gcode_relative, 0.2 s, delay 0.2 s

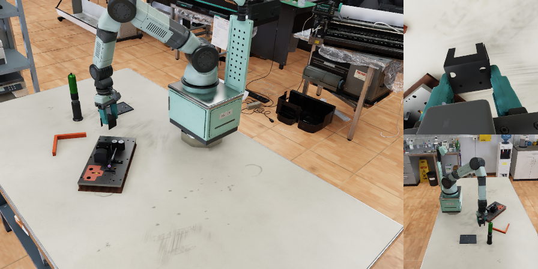R 303 -279 73, -3 10 -99, -96 -27 0, 51. Camera 1001 1020 933, -59 -60 -54, -74 68 5

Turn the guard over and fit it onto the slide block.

G91 G1 X0.3 Y0.1 Z5.3 A0.0 B0.0 C0.0 S39.6
